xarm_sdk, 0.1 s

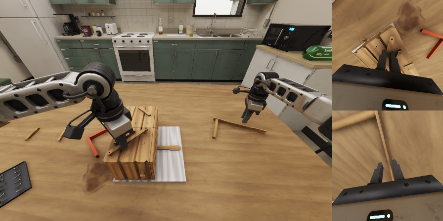R 585 -386 67, 0 0 -100, 92 -38 0, 27. L 352 145 165, 0 -1 -100, 69 72 0, 10. Base. Camera 126 2 479, 78 2 -62, 2 -100 0
right.set_servo_cartesian([584.7, -386.4, 66.8, 180.0, -0.1, 67.5])
right.set_gripper_position(205)
left.set_servo_cartesian([352.1, 144.6, 164.8, -179.8, 0.3, 136.2])
left.set_gripper_position(80)
base.move(0.0, 0.0, 0.0)

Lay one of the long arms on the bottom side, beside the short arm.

right.set_servo_cartesian([584.8, -386.5, 66.5, 180.0, -0.1, 67.5])
left.set_servo_cartesian([352.1, 144.6, 160.8, -179.8, 0.3, 136.2])
left.set_gripper_position(1)
base.move(-0.1, 0.0, 0.0)
